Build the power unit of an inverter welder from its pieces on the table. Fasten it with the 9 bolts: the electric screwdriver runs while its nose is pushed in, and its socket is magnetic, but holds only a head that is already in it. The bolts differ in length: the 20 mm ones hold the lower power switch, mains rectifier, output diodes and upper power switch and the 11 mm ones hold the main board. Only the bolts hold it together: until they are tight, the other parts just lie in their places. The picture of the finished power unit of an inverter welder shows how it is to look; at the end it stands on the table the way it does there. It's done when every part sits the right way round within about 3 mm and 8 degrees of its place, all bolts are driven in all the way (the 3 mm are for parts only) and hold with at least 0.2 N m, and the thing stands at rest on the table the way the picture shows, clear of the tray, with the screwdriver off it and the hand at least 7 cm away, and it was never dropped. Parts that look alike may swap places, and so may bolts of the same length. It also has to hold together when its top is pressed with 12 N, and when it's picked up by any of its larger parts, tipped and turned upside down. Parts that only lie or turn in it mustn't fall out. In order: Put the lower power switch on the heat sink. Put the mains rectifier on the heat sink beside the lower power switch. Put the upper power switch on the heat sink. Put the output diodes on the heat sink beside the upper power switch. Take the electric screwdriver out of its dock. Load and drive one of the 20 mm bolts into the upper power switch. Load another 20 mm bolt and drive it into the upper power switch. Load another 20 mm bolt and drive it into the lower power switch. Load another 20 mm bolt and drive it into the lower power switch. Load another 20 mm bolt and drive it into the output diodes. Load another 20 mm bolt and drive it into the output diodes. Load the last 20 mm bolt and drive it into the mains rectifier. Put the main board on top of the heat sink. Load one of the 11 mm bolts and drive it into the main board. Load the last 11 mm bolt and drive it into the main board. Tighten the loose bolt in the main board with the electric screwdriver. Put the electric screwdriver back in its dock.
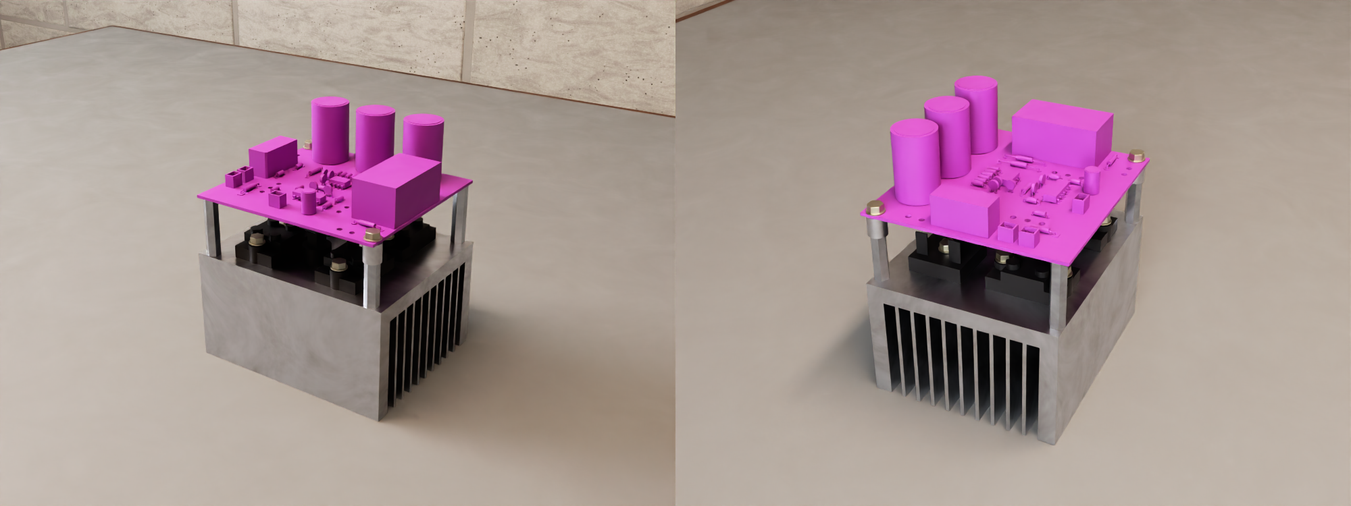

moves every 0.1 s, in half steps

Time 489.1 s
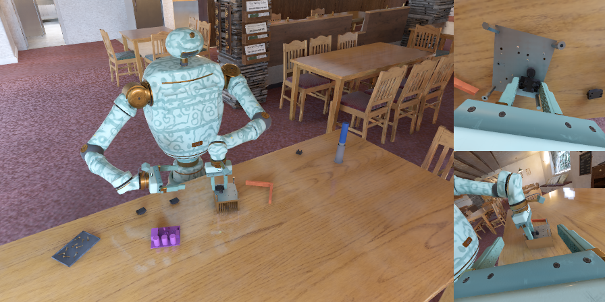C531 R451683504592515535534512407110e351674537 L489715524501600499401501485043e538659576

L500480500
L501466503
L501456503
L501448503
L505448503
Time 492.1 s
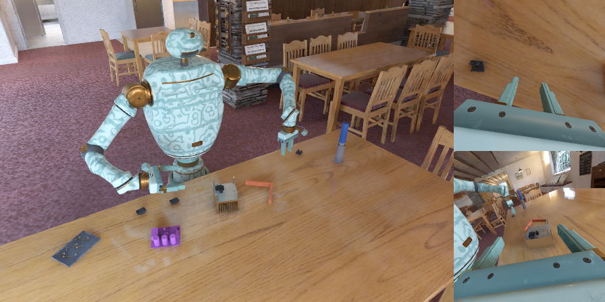C531 R451683504592515535534512407110e351674537 L577715598500600499427500432045e574632665

L578512565501484498500
L576512564500486500500
L574512561500486500500
L568512558500486500500
L557510549500488500500
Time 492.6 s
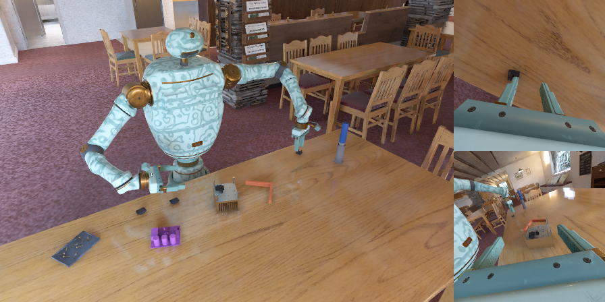C531 R451683504592515535534512407110e351674537 L597718614500600500436500423045e572626671

L542508536501492498500
L526504522501496498500
hold
L502500504
hold
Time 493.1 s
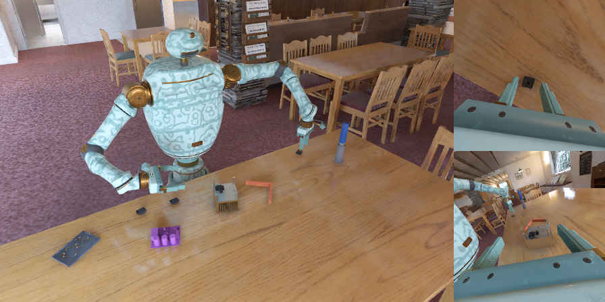C531 R451683504592515535534512407110e351674537 L603719620501600500439500420045e572625672

hold
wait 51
L499500502
L495504504
L489512507500502500500
L483522509
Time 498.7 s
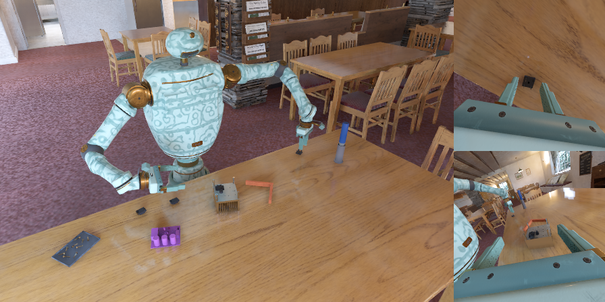C531 R451683504592515535534512407110e351674537 L602721620501600500439501421045e572625672

L482530511500504500500
L486534508
L491532508
L495526504498502499500
L498520503
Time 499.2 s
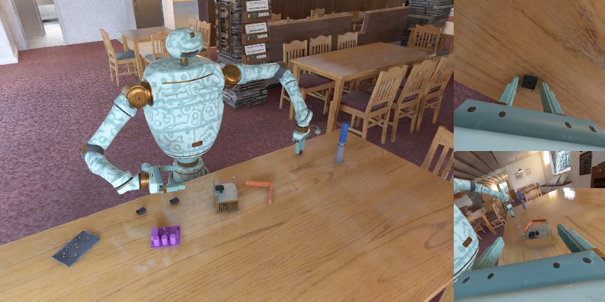C531 R451683504592515535534512407110e351674537 L599729622501600500437500422045e572628671

L499512502
L500506500
hold
L500500500
L500500500500500500476
